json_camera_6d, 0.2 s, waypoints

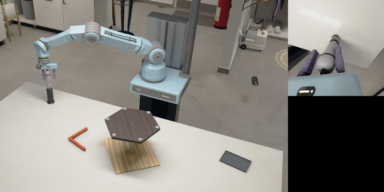R -604 -112 2048, 0 96 27, -99 4 -17, 49. Base. Camera 1266, 6 -83 -56
{"arm": {"position": [-0.604, -0.112, 2.048], "rotation": [0.172, 0.263, -0.949, -0.985, 0.045, -0.166], "gripper": 0.049}, "base": [0.000, 0.000, 0.000]}

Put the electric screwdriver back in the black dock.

{"arm": {"position": [-0.606, -0.115, 2.046], "rotation": [0.172, 0.263, -0.949, -0.985, 0.045, -0.166], "gripper": 0.048}, "base": [0.000, 0.000, 0.000]}
